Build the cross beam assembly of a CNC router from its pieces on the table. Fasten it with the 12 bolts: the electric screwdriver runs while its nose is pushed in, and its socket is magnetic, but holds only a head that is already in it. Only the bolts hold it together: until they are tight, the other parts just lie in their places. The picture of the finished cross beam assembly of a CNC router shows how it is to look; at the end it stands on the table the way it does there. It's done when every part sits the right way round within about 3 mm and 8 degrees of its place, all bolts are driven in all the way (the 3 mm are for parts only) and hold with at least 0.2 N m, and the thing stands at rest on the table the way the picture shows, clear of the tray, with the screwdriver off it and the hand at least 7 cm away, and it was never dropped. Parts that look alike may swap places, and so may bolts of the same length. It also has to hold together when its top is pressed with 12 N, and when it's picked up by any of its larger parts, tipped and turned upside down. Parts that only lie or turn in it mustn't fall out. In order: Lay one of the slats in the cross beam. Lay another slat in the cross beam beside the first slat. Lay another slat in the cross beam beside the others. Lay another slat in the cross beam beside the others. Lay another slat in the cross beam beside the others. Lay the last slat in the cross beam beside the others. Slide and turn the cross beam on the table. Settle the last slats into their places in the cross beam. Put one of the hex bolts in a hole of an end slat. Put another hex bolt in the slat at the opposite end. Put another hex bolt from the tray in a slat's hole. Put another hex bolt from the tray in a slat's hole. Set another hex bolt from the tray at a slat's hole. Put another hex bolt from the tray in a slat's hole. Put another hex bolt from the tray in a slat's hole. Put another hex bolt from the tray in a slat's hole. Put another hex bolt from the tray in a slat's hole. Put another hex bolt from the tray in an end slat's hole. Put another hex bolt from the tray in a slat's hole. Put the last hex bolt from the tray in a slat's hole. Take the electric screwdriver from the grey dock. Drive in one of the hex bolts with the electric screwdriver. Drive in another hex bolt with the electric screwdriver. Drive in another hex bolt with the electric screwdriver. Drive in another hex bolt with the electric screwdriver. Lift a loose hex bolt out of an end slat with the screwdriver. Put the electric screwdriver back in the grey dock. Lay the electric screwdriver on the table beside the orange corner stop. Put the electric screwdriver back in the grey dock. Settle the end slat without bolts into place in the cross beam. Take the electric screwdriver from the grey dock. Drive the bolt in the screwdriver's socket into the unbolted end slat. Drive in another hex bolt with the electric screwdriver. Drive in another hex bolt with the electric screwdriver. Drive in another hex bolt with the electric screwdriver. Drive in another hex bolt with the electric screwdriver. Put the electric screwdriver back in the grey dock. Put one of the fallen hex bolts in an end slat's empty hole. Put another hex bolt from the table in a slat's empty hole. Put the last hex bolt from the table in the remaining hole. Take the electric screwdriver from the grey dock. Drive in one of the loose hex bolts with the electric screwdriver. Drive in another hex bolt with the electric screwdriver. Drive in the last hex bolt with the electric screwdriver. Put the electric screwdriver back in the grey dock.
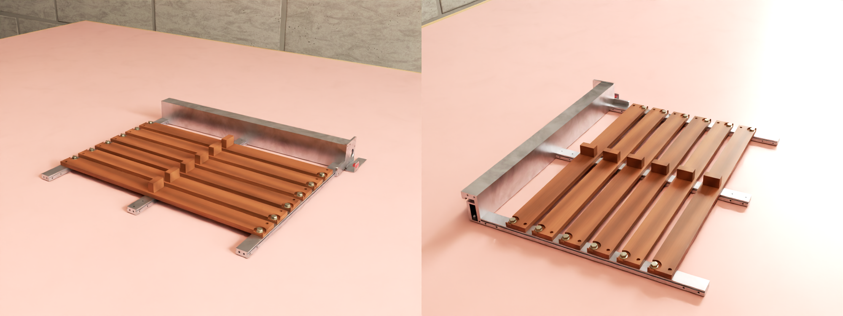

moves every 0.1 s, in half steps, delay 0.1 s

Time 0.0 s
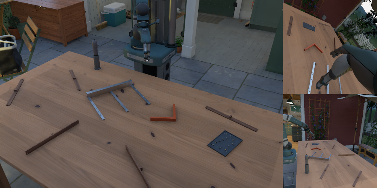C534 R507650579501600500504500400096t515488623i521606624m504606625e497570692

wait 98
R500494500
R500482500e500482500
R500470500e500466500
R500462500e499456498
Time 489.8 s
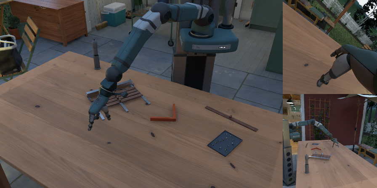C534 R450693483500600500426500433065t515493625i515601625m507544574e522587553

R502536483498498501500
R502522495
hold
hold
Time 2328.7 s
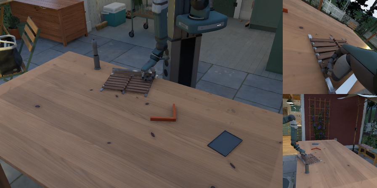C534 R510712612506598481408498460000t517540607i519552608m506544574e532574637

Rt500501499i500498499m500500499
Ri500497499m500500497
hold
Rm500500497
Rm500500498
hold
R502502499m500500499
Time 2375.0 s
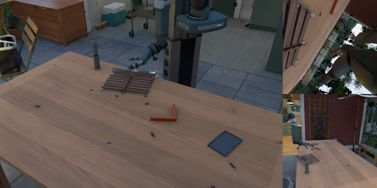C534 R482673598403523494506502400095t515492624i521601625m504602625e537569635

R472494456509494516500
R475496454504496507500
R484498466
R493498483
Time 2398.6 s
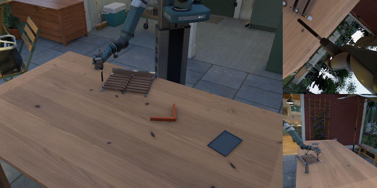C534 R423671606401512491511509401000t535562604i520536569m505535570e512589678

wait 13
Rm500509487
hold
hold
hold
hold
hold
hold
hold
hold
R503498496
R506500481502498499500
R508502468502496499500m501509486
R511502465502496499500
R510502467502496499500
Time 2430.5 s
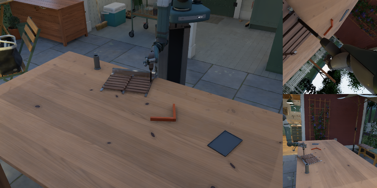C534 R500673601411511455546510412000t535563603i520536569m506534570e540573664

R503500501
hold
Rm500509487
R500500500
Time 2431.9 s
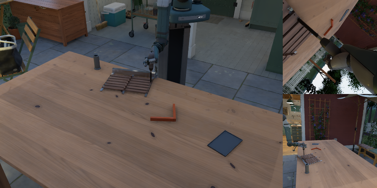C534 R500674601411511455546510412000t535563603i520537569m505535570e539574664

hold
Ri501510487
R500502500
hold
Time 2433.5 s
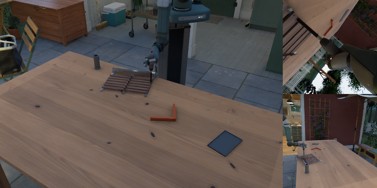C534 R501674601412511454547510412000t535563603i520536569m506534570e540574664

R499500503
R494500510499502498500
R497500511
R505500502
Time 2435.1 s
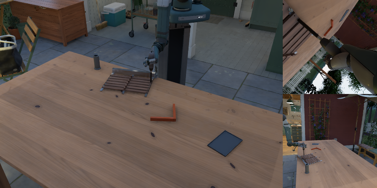C534 R500674601412512455546510412000t535563603i520536569m505534570e540574664

Rm501510488
hold
hold
hold
hold
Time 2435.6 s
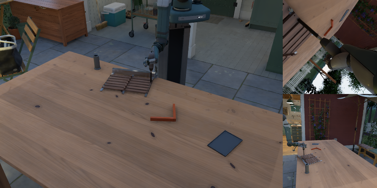C534 R500674601412512455546510412000t535563603i520537569m506535570e540574664

hold
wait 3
R498502501
R498504501
R500506500
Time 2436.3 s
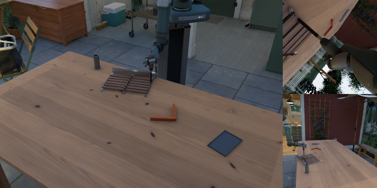C534 R500674601411512455546510412000t535563603i520537569m506535570e540574664

R500506500m500509487
R500506500
hold
R500506500m501509487
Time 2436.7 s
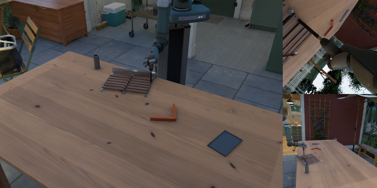C534 R500675601412512455546510412000t535563603i520537569m505535570e539574663

hold
hold
hold
R498506501
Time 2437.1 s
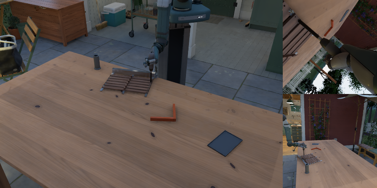C534 R500675601412512455546510412000t535563603i520537569m505535570e539574663

hold
hold
hold
R500506500
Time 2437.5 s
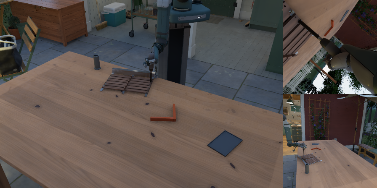C534 R500675601412512455546510412000t535563603i520537569m505535570e539574663

hold
Ri501510486
hold
hold
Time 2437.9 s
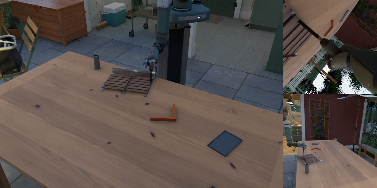C534 R500675601412512455546510412000t535563603i520536569m505535570e539575663

R498506501
hold
hold
hold
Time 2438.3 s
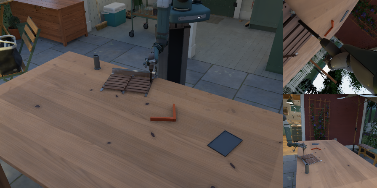C534 R500675601412512455546510412000t535563603i520536569m505534570e539575663

hold
hold
hold
R498506501
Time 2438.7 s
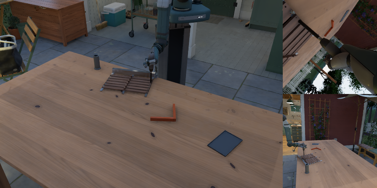C534 R500675601412512455546510412000t535563603i520536569m505534570e539575663

hold
hold
Ri501511487
hold
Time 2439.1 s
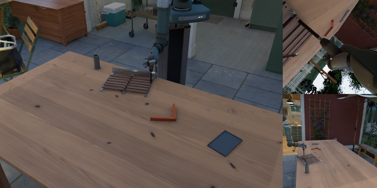C534 R500676601412512455546510412000t535563603i520536569m505534570e539575663

hold
hold
hold
R500506500
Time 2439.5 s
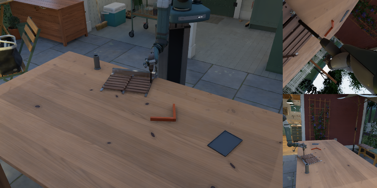C534 R500676601412512455546510412000t535563603i520536569m505534570e539575663

hold
hold
hold
hold
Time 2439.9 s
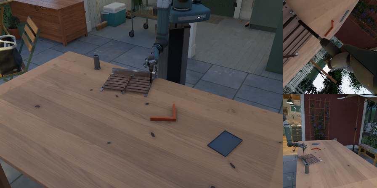C534 R500676601412512455546510412000t535563603i520537569m505535570e539575663

hold
hold
hold
hold
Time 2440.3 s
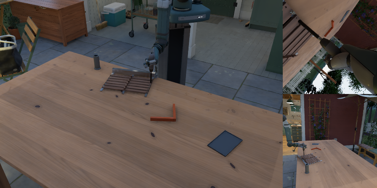C534 R500676601412512455546510412000t535563603i520537570m505535570e539575663

hold
Ri501510486
hold
R498504501
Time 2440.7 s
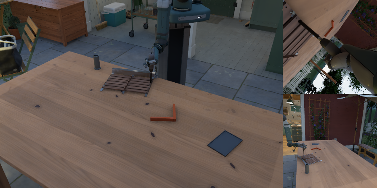C534 R500676601412512455546510412000t535563603i520537569m505535570e539575663

R500500500501500502500
R512496493504496512500
R530496484508490523500
R540496481511486528500
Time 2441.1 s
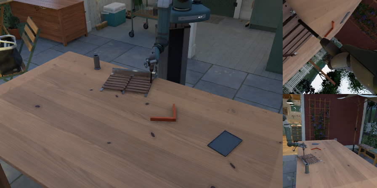C534 R502675600412509453548515414000t535563603i520536569m506535570e540575663

R542498482512486530500
R545502483512484530500
R545506483512484530500
R543506486511486528500
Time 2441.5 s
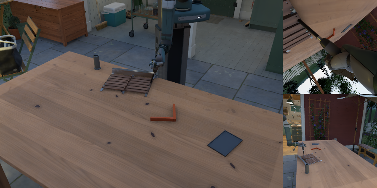C534 R512674596418495444552533421000t535563603i520536569m506535570e545575660

R537506489509488525500
R524502494504492516500
R511496499
R498486501498500496500
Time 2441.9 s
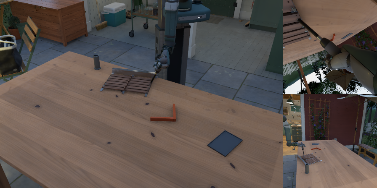C534 R518674594423486438551545427000t535563603i520536569m506535570e549577658

R488480504497504490500
R488484504498504492500
hold
hold
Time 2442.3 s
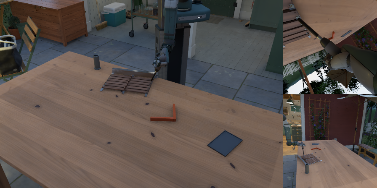C534 R516671594421488439552541425000t535563603i520536569m506535570e548574660

hold
hold
hold
hold
hold
hold
hold
hold
Rm500509487
hold
Ri500511487
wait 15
Ri501510487
hold
hold
hold
hold
hold
hold
R496496502501500497500
R486482508497504490500
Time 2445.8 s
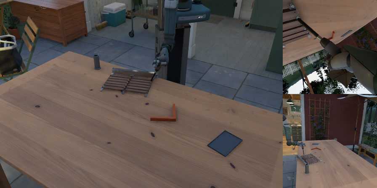C534 R516671594421488439552541425000t535563603i520537569m505535570e548574660

R472468515493508483500
R464468531492512477500
R460478544490516473500
R458490552489516472500
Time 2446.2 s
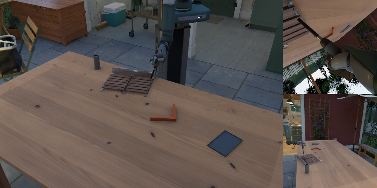C534 R511667598417495445551532420000t535563603i520537569m505535570e546569663

R459500554488518473500
R461508558488518474500
R464512556490516478500
R478518539493510488500
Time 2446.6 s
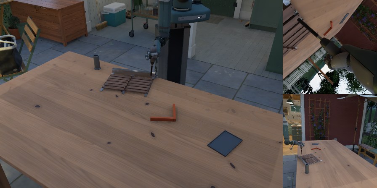C534 R502667610411508455545515412000t535563603i520536569m505535570e540566667

R493520520
R498514505
R499504503
hold
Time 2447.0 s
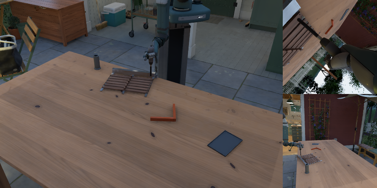C534 R500671616409511459542510410000t535563603i520537569m505535570e537569667

Rm501509487
hold
hold
hold
hold
hold
hold
hold
hold
hold
hold
hold
Rm500509487
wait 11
R504500491i501511487
R508502477499496498500
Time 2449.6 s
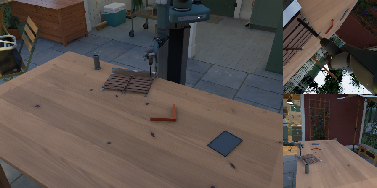C534 R500671616409511459542510410000t535563603i520537569m505535570e537569667

R512504471499496498500
R514504475499496498500
R511504483500496500500
R508508489
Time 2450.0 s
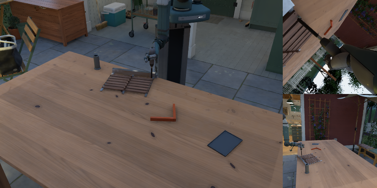C534 R502672611411511456544509411000t535563603i520537569m505535570e539571665

R503508494
R501506497501500497500
R502504499
R501502502
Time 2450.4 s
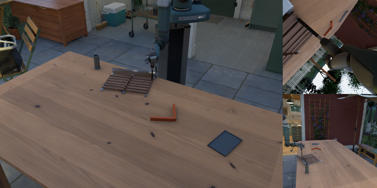C534 R502673609411511456545509411000t535563603i520537569m505535570e539573664

R501502502
hold
hold
Ri500511487
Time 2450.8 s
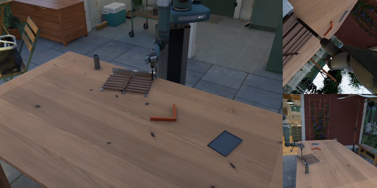C534 R502674609411512456545509411000t535563603i520537569m505535570e539572664

hold
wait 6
Ri501511487
R499500503
R496498505
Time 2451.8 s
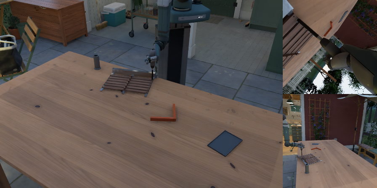C534 R502674609411512456545509411000t535563603i519537569m505535570e539572664

R493498504
R491498500500502500500
R493498495500500500500
R497498490
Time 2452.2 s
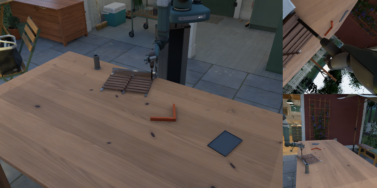C534 R501674610411512457544509411000t535563603i520537569m505535570e538573665

R504500491
R508500493500498500500
R509500500
R507498505i501510487
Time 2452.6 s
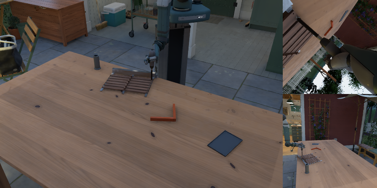C534 R502674608411511456545509411000t535563603i520537569m505535570e539573664

R504498507
R499498507
R495498503
R495498496
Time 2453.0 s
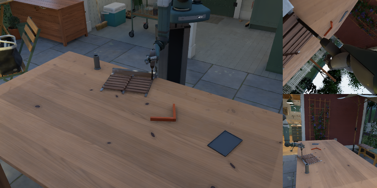C534 R502674609411511456545509411000t535563603i520537569m505535570e539573664

hold
hold
R501498502
R502500504
